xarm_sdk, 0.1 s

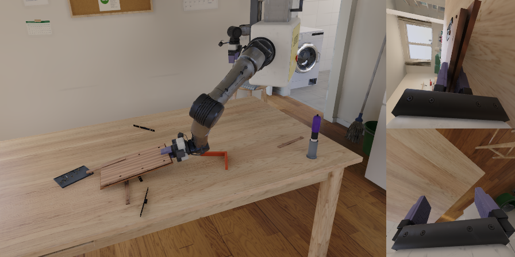R 328 -400 309, 0 0 -100, 0 -100 0, 94. L 385 485 71, 83 52 -18, -16 -10 -98, 15. Base. Camera -252 1504 763, 39 -82 -43, -91 -41 -4
right.set_servo_cartesian([328.4, -400.3, 309.3, -179.9, 0.1, 0.1])
right.set_gripper_position(850)
left.set_servo_cartesian([384.6, 484.6, 70.9, -100.6, 0.1, -57.9])
left.set_gripper_position(140)
base.move(0.0, 0.0, 0.0)

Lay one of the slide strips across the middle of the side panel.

right.set_servo_cartesian([328.6, -399.9, 309.3, -179.8, 0.0, 0.1])
left.set_servo_cartesian([384.2, 485.9, 91.6, -99.2, 0.4, -58.0])
left.set_gripper_position(5)
